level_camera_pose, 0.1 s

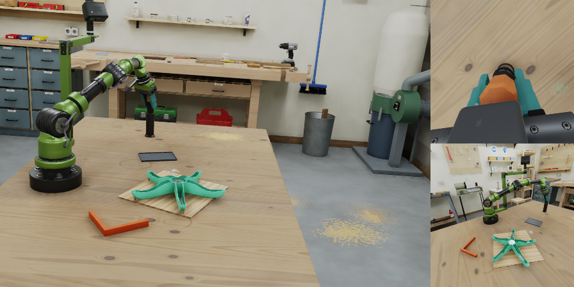R -272 470 2036, 23 91 33, 82 -1 -57, 36. Camera 626, 2 30 95, 100 -7 0
R432617759523591533582499443036

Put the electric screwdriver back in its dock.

R432618759524591533582499443056
